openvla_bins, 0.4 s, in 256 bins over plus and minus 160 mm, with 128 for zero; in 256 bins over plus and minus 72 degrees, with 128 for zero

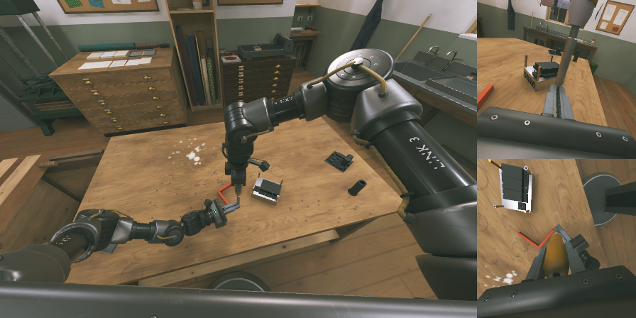R -1 96 607, -1 66 75, 1 75 -66, 34. L -8 216 737, 88 -23 41, 45 67 -60, 4. Base. Camera 801, 0 -66 -75

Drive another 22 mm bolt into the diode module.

128 128 127 128 105 102 0 128 128 128 128 128 128 0 128 128 128
